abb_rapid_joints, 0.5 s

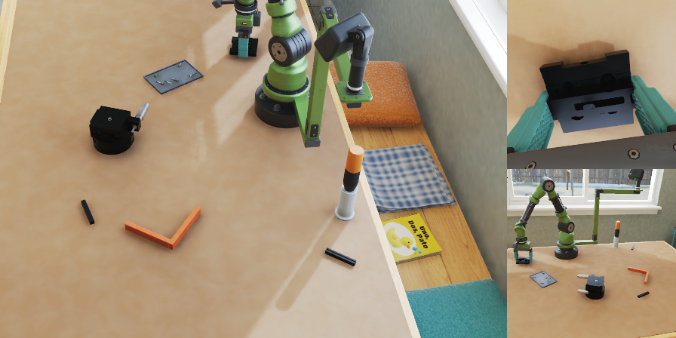R joints 51 21 -26 132 10 34 92, 78 -288 22, 0 0 -100, -22 -98 0, 82. Camera 364 1585 1354, -13 -70 -70, -99 14 4
MoveAbsJ [51.0,21.3,-26.0,132.4,9.8,34.4,91.8], vmax, fine, tool0;
g_MoveTo 81.5;

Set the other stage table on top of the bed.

MoveAbsJ [39.1,12.6,-28.0,124.4,-5.1,52.5,96.7], vmax, fine, tool0;
g_MoveTo 71.5;
